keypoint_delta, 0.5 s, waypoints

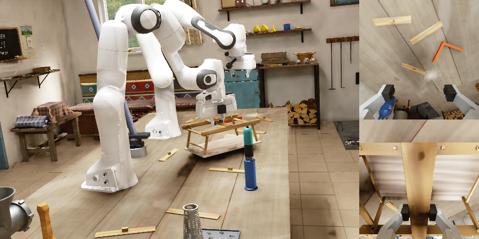R 133 429 1819, 0 100 -1, 88 1 48, 29. L 315 289 2318, 0 100 0, -72 0 70, 80. Camera 579, -2 22 98, 100 9 0

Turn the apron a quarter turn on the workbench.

R492499504532500507467500493 L500500500500500500500500500
